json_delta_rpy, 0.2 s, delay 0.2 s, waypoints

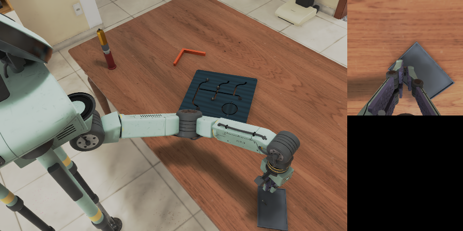R 640 -454 52, 1 0 -100, -3 -100 0, 6. Base. Camera 178 -699 1014, 31 57 -76, 80 -58 -11

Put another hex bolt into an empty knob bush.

{"arm": {"position": {"x": 32.7, "y": 57.0, "z": 11.7}, "rotation": {"roll": -0.3, "pitch": 0.9, "yaw": -28.2}, "grip": 0.00}, "base": {"forward": 0.3, "left": -0.7, "turn_left": 0.0}}
